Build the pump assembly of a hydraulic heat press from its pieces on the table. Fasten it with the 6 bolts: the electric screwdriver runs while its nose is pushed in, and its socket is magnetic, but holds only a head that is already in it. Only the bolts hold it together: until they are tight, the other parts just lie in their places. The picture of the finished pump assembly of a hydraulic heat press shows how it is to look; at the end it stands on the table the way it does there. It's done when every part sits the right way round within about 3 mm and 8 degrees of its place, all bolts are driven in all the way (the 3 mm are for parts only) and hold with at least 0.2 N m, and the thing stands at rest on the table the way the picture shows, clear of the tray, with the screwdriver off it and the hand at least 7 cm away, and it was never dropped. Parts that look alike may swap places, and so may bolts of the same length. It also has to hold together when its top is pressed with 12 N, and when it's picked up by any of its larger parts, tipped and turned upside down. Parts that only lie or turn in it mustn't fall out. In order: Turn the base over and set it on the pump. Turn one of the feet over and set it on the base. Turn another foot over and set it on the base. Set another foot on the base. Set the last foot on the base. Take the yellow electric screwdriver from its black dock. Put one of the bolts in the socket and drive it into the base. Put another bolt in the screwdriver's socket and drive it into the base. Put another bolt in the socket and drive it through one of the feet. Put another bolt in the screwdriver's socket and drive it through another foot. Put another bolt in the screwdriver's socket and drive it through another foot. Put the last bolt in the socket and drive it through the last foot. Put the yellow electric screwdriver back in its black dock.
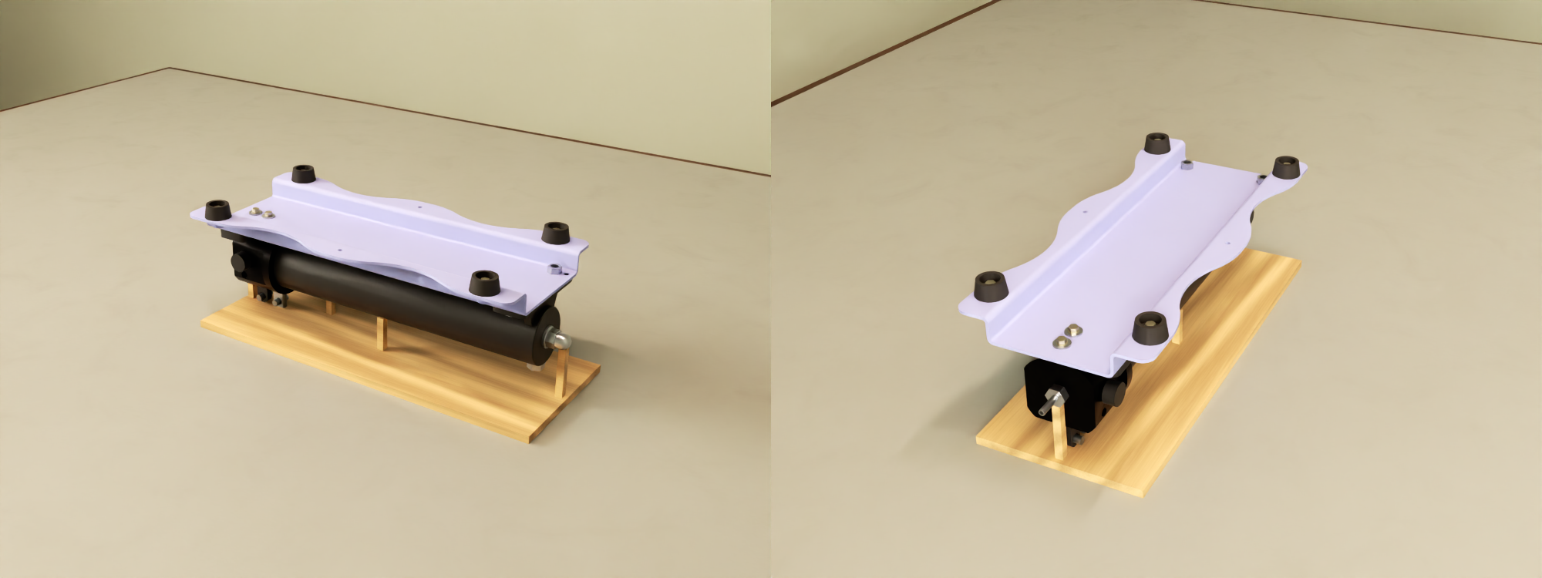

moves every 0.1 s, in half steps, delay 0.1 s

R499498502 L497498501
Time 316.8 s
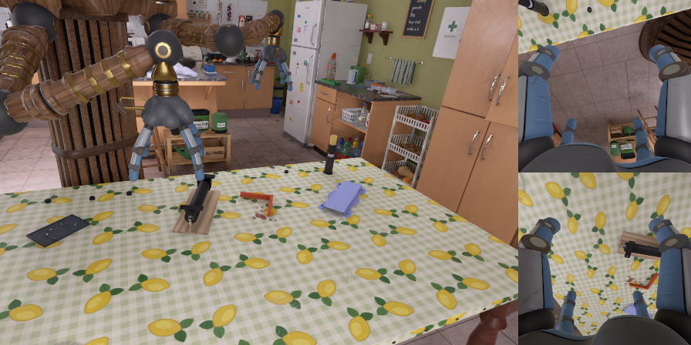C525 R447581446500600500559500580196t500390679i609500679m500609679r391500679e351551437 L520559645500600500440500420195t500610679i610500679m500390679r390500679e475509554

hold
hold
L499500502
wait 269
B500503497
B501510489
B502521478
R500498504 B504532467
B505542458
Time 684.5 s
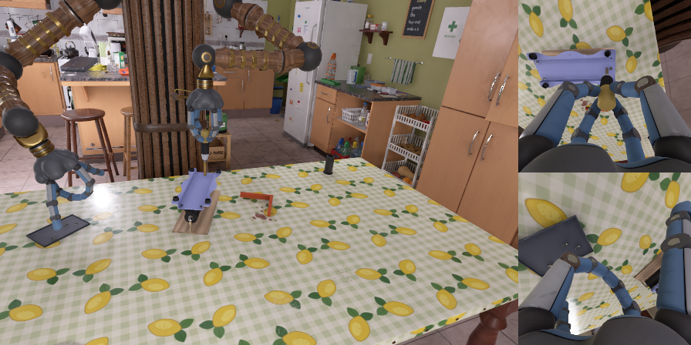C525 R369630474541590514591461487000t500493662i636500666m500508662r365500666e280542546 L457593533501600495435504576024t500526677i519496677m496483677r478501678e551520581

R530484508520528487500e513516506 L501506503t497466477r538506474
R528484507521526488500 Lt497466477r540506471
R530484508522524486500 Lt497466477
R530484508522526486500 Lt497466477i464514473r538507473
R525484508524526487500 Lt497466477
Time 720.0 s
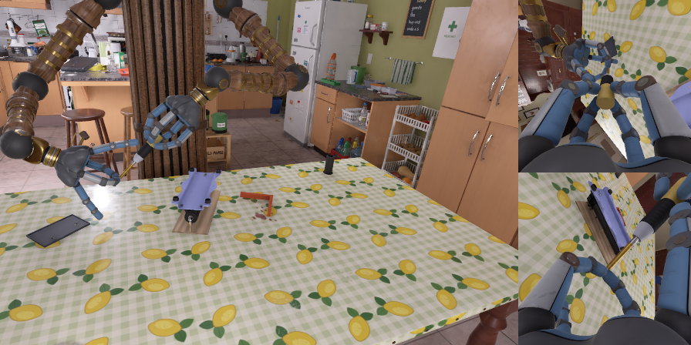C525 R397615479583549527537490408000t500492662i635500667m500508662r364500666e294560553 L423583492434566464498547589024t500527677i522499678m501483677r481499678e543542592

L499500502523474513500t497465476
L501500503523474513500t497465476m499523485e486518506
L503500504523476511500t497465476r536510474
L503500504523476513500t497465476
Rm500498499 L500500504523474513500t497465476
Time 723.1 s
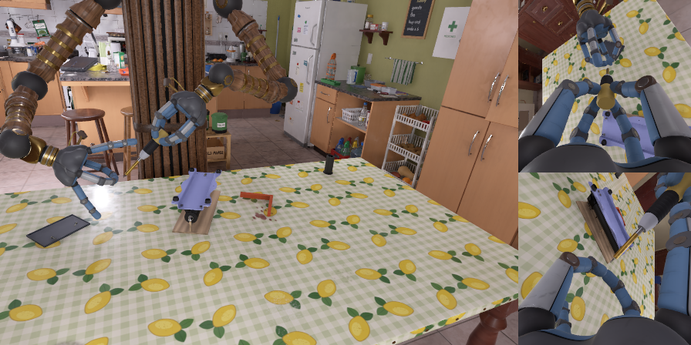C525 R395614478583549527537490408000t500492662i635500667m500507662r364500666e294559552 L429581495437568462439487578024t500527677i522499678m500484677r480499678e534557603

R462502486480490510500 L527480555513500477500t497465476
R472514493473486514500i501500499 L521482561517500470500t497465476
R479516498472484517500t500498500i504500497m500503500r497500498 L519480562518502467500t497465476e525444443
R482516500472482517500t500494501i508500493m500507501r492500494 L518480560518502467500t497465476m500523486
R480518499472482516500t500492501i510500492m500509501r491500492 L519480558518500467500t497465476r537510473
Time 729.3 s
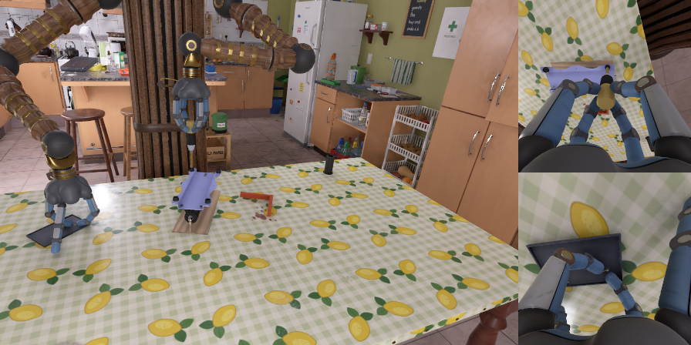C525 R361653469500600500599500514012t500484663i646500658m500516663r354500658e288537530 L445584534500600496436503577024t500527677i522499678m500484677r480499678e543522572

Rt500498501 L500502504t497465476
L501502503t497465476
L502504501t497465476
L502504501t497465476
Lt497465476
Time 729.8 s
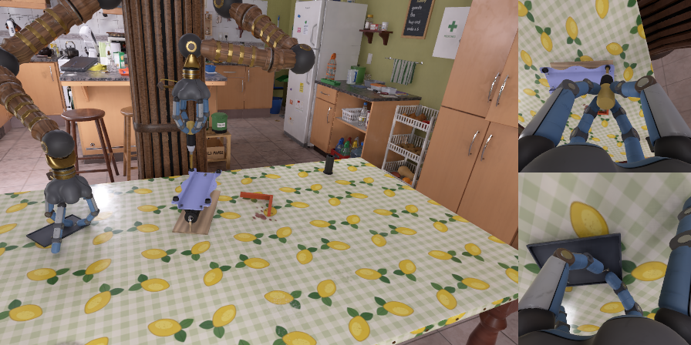C525 R361653469500600500599500514012t500484663i646500658m500516663r354500658e288537530 L445585534500600496436503577024t500527677i522499678m500484677r480499678e543522572

Rm500502501 Lt497465476m500523485
Lt497465476
Lt497465476
Lt497465476
Lt497465476
Lt497465476
Lt497465476
Rm500502501 Lt497465476
Lt497465476
Lt497465476
Lt497465476
Rt500501501m500500501 Lt497465476
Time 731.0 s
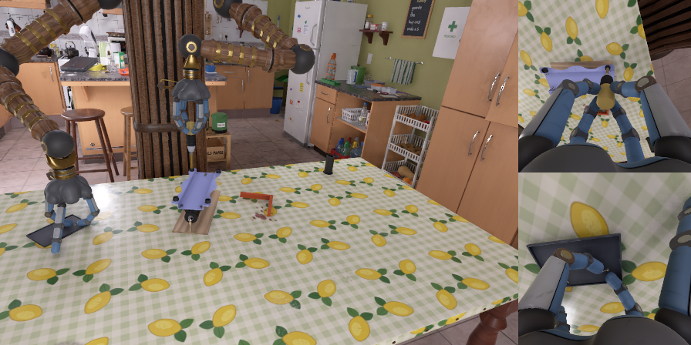C525 R361653469500600500599500514013t500484663i646500658m500516663r354500658e288537530 L445585534500600496436503577024t500527677i522499678m500484677r481499678e543522572

Rt500505500m500496500 L500502504t497465476
Rm500495500 L500506504t497465476
Rt500505500m500495500 L501508503t497465476
Rt500505500m500495500 L501508503t497465476r536510474
Rm500496500 Lt497465476
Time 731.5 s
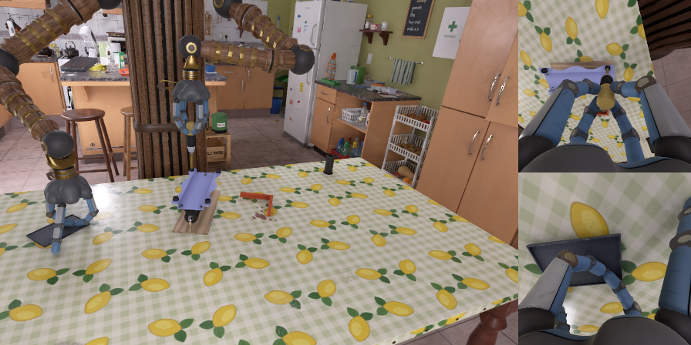C525 R361653469500600500599500514001t500490662i646500658m500511662r354500658e288537530 L445586534500600496436503577024t500527677i522499678m500484677r481499677e543523572

Rt500503500m500496500 L501506503t497465476
Rt500500499i498500501m500498499r502500502 Lt497465476
Rt500500499i497500503r504500504 Lt497465476m499523486
R499496502i495500504 Lt497465476
R499488502i493500505r503500503 Lt497465476
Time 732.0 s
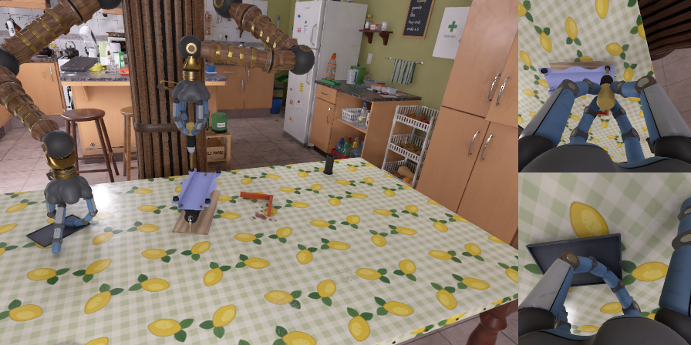C525 R361653469500600500599500514000t500492662i644500659m500508662r357500660e288537530 L445586534499600496436503577024t500527677i522499678m500484677r480499677e543523573

R501480503i495500504r502500502 Lt497465476
R503474504i496500503 Lt497465476
R501476503i497500502r501500501 Lt497465476
R499484502 Lt497465476
R499490502 Lt497465476
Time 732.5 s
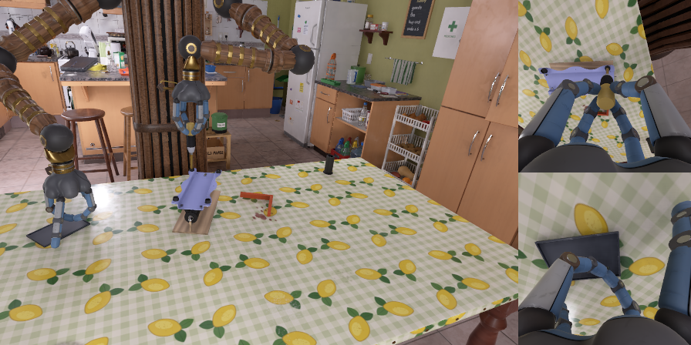C525 R360648469500600500599500514000t500492662i636500666m500508662r359500662e286535530 L445586534500600496436503577024t500527677i522499678m500484677r480499678e543523572

Lt497465476
Lt497465476
Lt497465476
Lt497465476
Lt497465476
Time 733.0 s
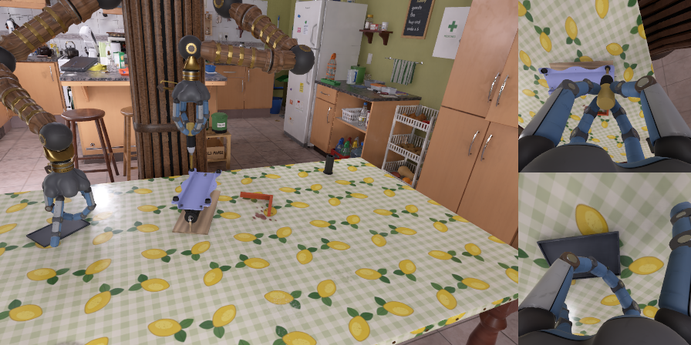C525 R360647469500600500599500514000t500492662i635500666m500508662r360500663e286535530 L445586534500600496436503577024t500527677i522499678m500484677r480499678e543523573

Lt497465476
Lt497465476
Lt497465476
Lt497465476
Lt497465476m500523486
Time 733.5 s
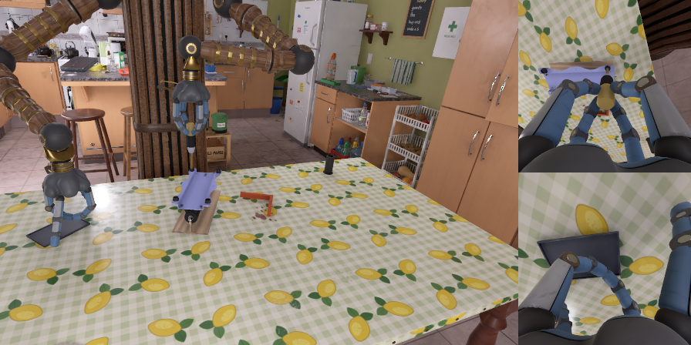C525 R360647469500600500599500514000t500492662i635500666m500508662r360500663e286535530 L445587534500600496436503577024t500527677i522499678m500484677r480499678e543523573

Lt497465476
Lt497465476
Lt497465476
Lt497465476
Lt497465476
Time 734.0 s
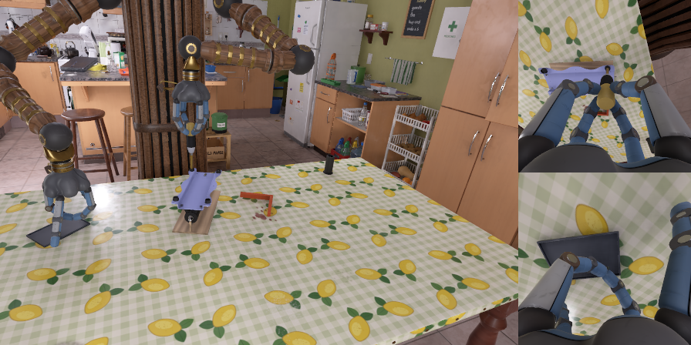C525 R360647469500600500599500514000t500492662i635500666m500508662r360500663e286535530 L445587534500600496436503577024t500527677i522499678m500484677r480499678e543523573

R501490503 L501506503t497465476
R503478504 L501508503t497465476e499496497
R507466503503506495500 L503508504t497465476
R513460502505514489500 Lt497465476
R517462506505520485500 Lt497465476
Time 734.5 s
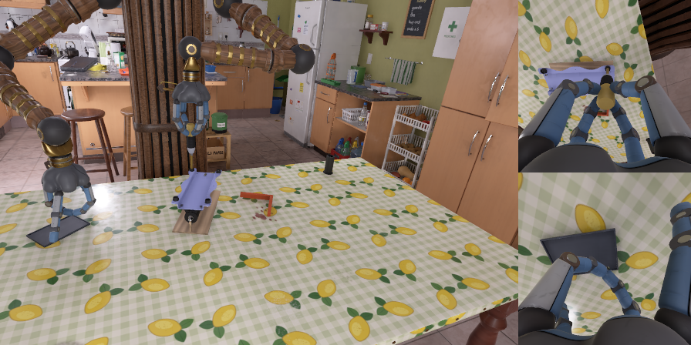C525 R361642470503600501599497510000t500492662i635500666m500508662r360500663e284534530 L445587534499600496436503577024t500527677i522499678m500484677r480499677e543522572

R522470510507526481500 L501506503t497465476
R526476510510528478500 Lt497465476
R528480511513526477500 L503506504t497465476
R527480509513526477500 Lt497465476
R527478509515528478500e502520519 Lt497465476
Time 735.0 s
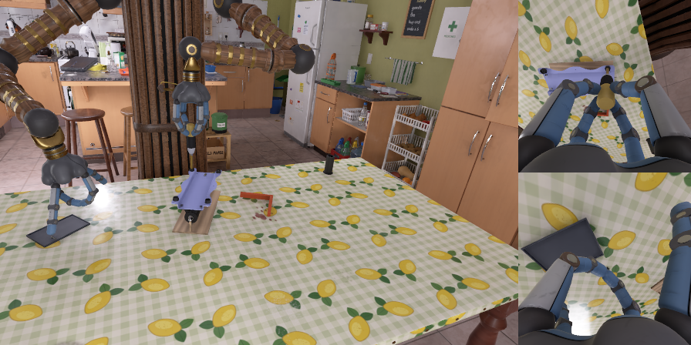C525 R368635472522597507597479485000t500492662i635500666m500508662r360500663e282538538 L445587534499600496436503577024t500527677i522499678m500484677r480499677e543522573

R527480509516528481500 Lt497465476
R527480509516526481500 L500506504t497465476
R529482510519524480500 Lt497465476
R525480508519524480500 Lt497465476
R527480509520526481500 Lt497465476
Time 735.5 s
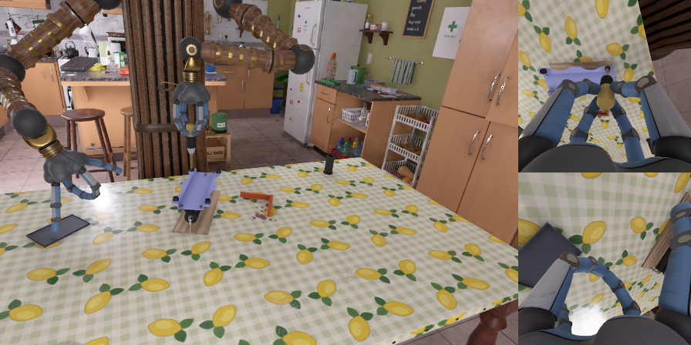C525 R377629474543589514584467456000t500492662i635500666m500508662r360500663e283544543 L445587534499600496436503577024t500527677i522499678m500484677r480499677e543523573

R527478509520524481500 Lt497465476i464514473r534509477
R528478511522522482500 Lt497465476i465516474m505523486r536507476
R528478511524522483500 L501506503t497465476r539508473
R528482511524522483500 Lt497465476r540508471
R527484509524522483500e518520509 L503508504t497465476r538508473
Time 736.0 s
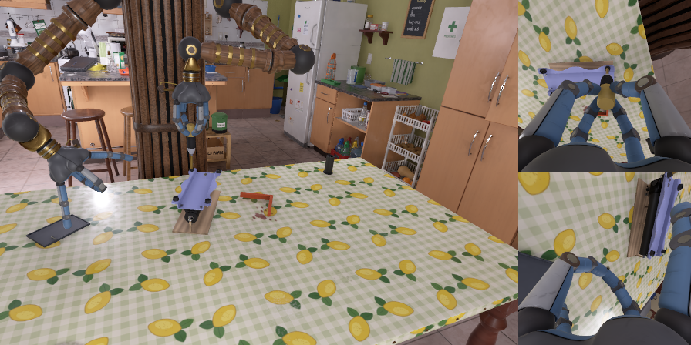C525 R385623476561577521565467431000t500492662i635500666m500508662r360500663e286551549 L445588534500600496436503576024t500527677i521498677m499484677r480500678e543523572

R527484509526520484500 Lt497465476r536509475
R527482509527518482500 Lt497465476i463514473r536509474
R527480509527518482500 Lt497465476r537509473
R527480509528516484500 Lt497465476
R525482508527514486500 Lt497465476
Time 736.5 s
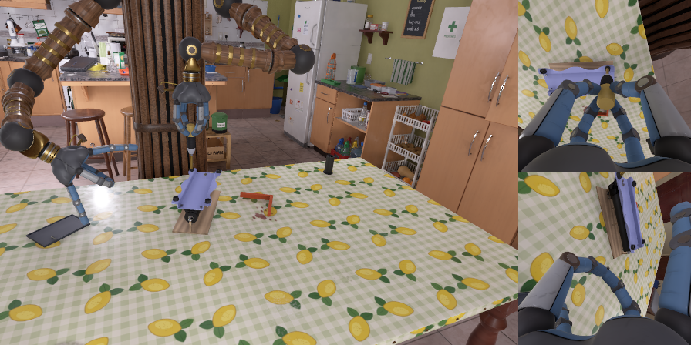C525 R392618478576559525545479413000t500492662i635500666m500508662r360500663e291557552 L445588534499600496436503576024t500527677i521498677m500484677r480499678e543523573

R523488507521512488500 Lt497465476
R517492506515508492500 Lt497465476r537509474
R509492504509504495500 Lt497465476m502523485
R505494504504502497500 L503504504t497465476
R501498503 L503500504t497465476
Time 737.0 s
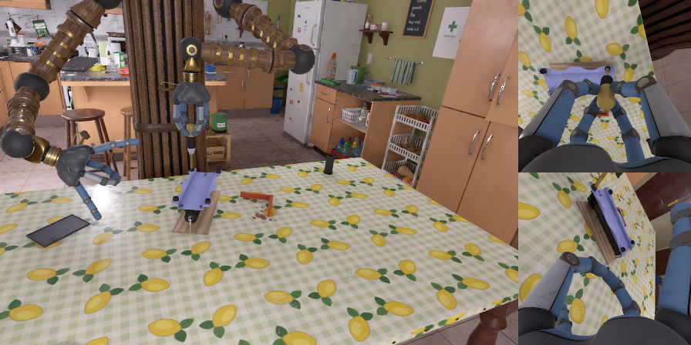C525 R397615479583549527537490408000t500492662i635500666m500508662r360500663e295560553 L445588534499600496436503576024t500527677i521498677m500484677r480499678e543523573

L501496503t497465476r537509473
L501496503t497465476
L503498504t497465476r538509473
Lt497465476
Lt497465476
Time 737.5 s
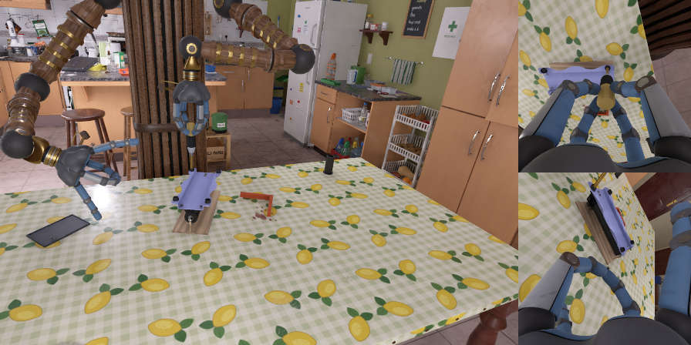C525 R397615479583549527536490407000t500492662i635500666m500508662r360500663e295560554 L445587534499600496436503576024t500527677i521499678m500484677r480499678e543522572

Lt497465476
Lt497465476
Lt497465476
Lt497465476
Lt497465476
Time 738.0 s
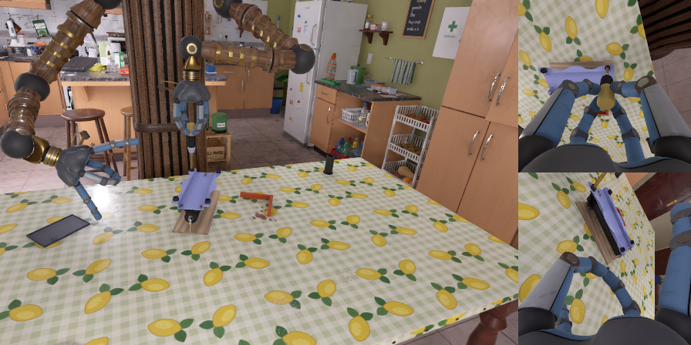C525 R397615479583549527536490407000t500492662i635500666m500508662r360500663e295560554 L445587534499600496436503576024t500527677i521499678m500484677r480499678e543522573

L501494503t497465476
L499486502t497465476
L499474497499504502500t497465476r539508471
L499462493496510505500t497465476r538509472
L499468484492518512500t497465476
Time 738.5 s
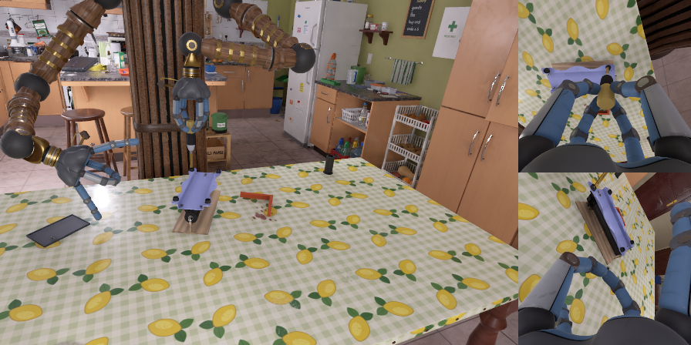C525 R397615479583549527536490407000t500492662i635500666m500508662r360500663e295560554 L445583533499600495437503578024t500527677i522499678m500484677r480499678e543521572

L497480474489524517500t497465476
L496488467487526518500t497465476e525494526
Re499494488 L496494467487526518500t497465476
L497496470485528517500t497465476
R501498503 L497498470483528516500t497465476
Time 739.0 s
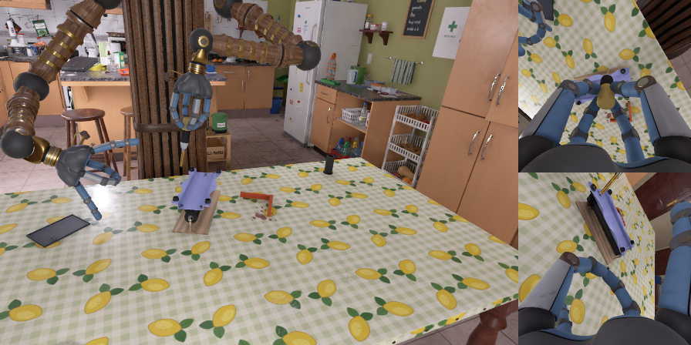C525 R397615479583549527536490407000t500492662i635500666m500508662r360500663e295560553 L443579525482597487457504590024t500527677i522499678m500484677r480499678e549519577

L497498470482526518500t497465476
L495496469482526518500t497465476
L494494471481526517500t497465476
L495494469479524516500t497465476e514510531
L497494470477524515500t497465476
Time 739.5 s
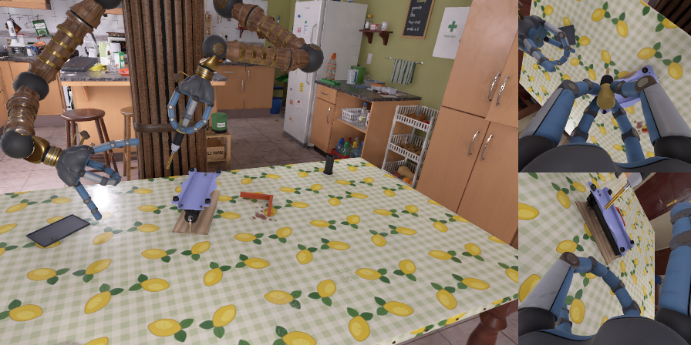C525 R397615479583549527536490407000t500492662i635500666m500508662r360500663e295560553 L441578515462590478480515597024t500527677i522499678m500484677r480499678e554522587

L496494471477524515500t497465476
L496496471475522515500t497465476
L494498471473522514500t497465476
L493496470474522512500t497465476
L492496467474520512500t497465476e499510511
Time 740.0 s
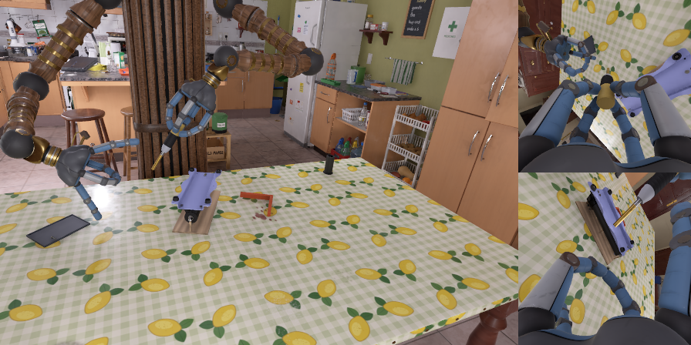C525 R397615479583549527536490407000t500492662i635500666m500508662r360500663e295560553 L438577505446578469499536593024t500527677i522499678m500484677r480499678e556526594

L484498464476518513500t497465476i463513472
L475502464477516511500t497465476
L467504468482512509500t497465476
L459508474t497465476
L461508483t497465476
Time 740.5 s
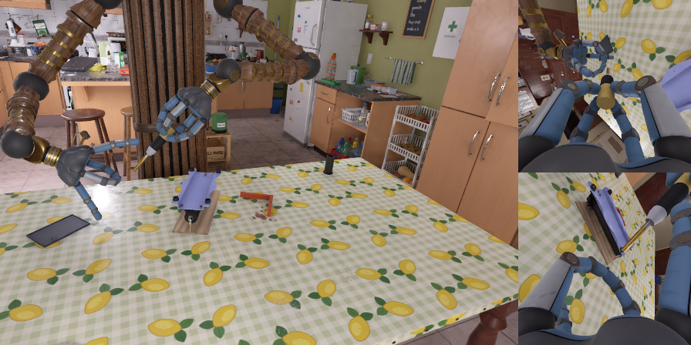C525 R397615479583549527536490407000t500492662i635500666m500508662r360500663e295560553 L431578495434567465509553584024t500527677i522499678m500484677r480499678e553530593

L473506491t497465476e483506476
L488504497t497465476
L493504501t497465476
L496502503t497465476
Lt497465476
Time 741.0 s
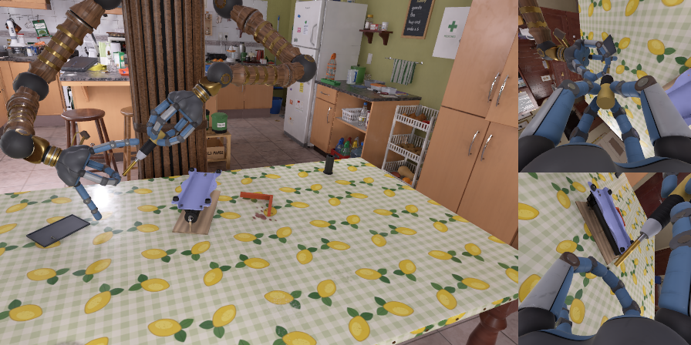C525 R397615479583549527536490407000t500492662i635500666m500508662r360500663e294560553 L425580492434567464509553584024t500527677i522499678m500484677r480499678e549532588

Lt497465476
Lt497465476
Lt497465476
Lt497465476
Lt497465476
Lt497465476
Lt497465476
Lt497465476
Lt497465476
Lt497465476
Lt497465476m501523486
Lt497465476
L500498504t497465476
L499502506499502502500t497465476m501523485
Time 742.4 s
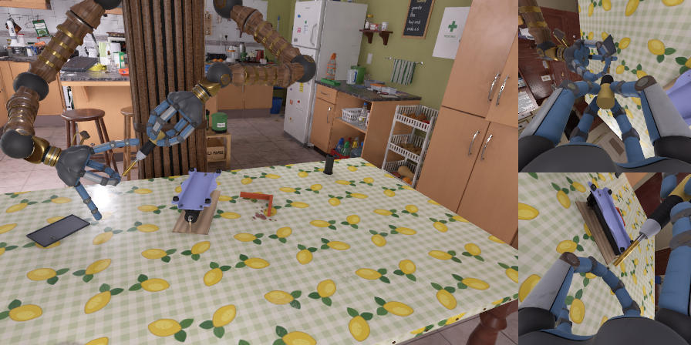C525 R397615479583549527536490407000t500492662i635500666m500508662r360500663e295560553 L425581492434567464508553584024t500527677i522499678m500483677r480499678e548533588

L497504507t497465476
L496504509t497465476
L495502506t497465476
L498502504t497465476
L499502502t497465476
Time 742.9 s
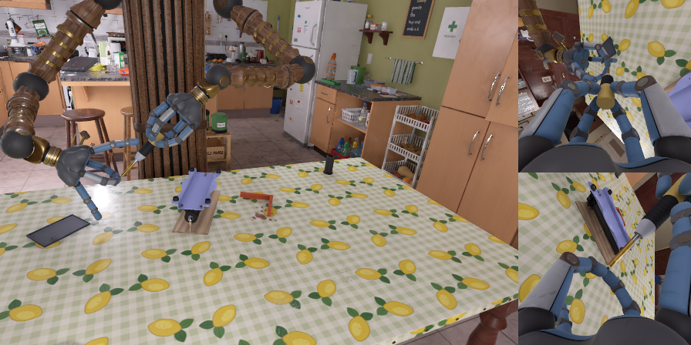C525 R397615479583549527536490407000t500492662i635500666m500508662r360500663e295560553 L424582493434566465509554584024t500527677i522499678m500483677r480499678e548534588

L499502502t497465476
L499500502506494505500t497465476
L499500502515484510500t497465476
Rt500501500 L499502502521476512500t497465476
L499502502523474513500t497465476
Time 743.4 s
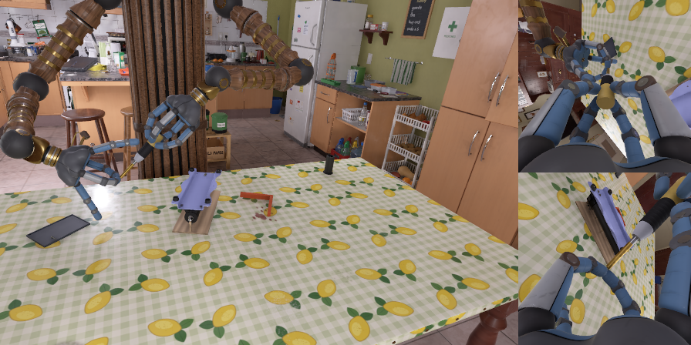C525 R397615479583549527536490407000t500492662i635500666m500508662r360500663e295560553 L424583493434566464499547588024t500527677i522499678m500483677r480499678e546536589

L500502504523476511500t497465476r537510473
L500500504523476513500t497465476e488518507
L500500504523474513500t497465476
L500500504523474513500t497465476
L501500503523476513500t497465476
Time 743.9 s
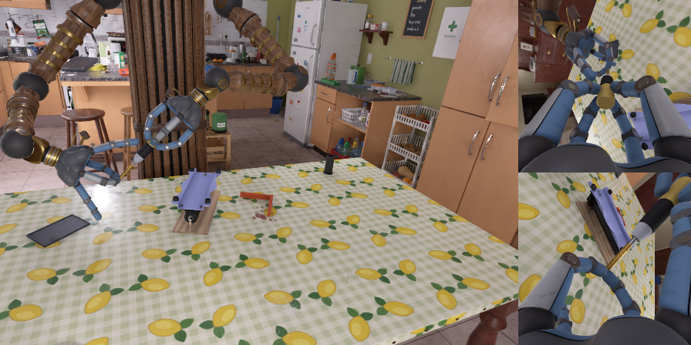C525 R397615479583549527536490407000t500493662i635500666m500508662r360500663e295560553 L423584493435566463472524593024t500527677i522499678m500484677r480499678e543543593

R501496503 L501500503523476511500t497465476
L500500500523474511500t497465476
L499500502523474513500t497465476
Rm500498499 L501500503523476513500t497465476r536510474
L503500504523476513500t497465476e486516506
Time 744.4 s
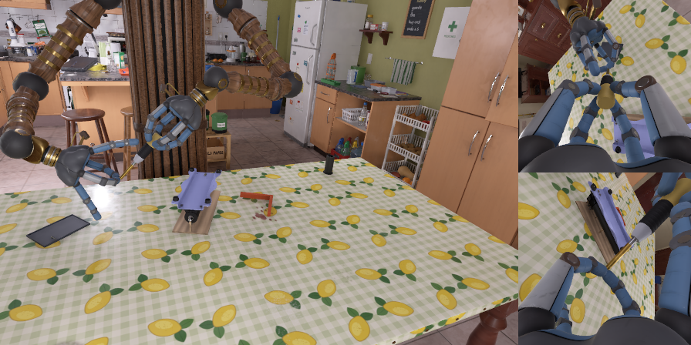C525 R397615479583549527536490407000t500492662i635500666m500508662r360500663e294560553 L424584492436567462448499586024t500527677i522499678m500484677r480499678e538550596

L502498505517482511500t497465476r537510473
L504492506506492505500t497465476
L507490508t497465476
L509488509t497465476
L510490507t497465476
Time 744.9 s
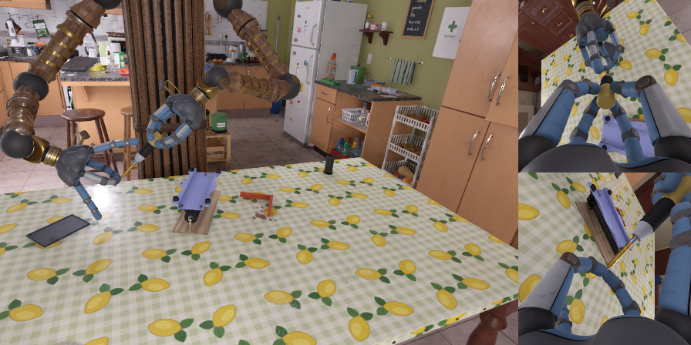C525 R397614479583549527536490407000t500492663i635500666m500508663r360500663e295560553 L425583493436567462440487579024t500527677i522499678m500484677r480499678e536553599

L513492504t497465476
Rt500501499 L512494503t497465476
Lt497465476
Lt497465476
Lt497465476
